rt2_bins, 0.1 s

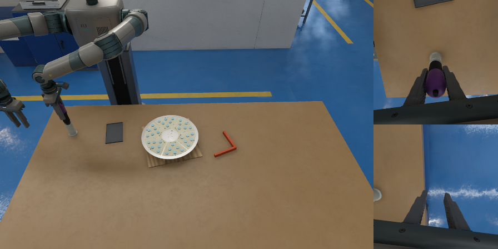R 562 -380 116, 0 0 -100, -16 -99 0, 40. L 532 -160 155, 0 0 -100, 99 10 0, 35. Base. Camera 1497 467 1109, -67 2 -74, 3 100 0

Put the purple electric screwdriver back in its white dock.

0 128 128 128 128 128 128 175 128 128 128 128 128 128 255 128 128 128
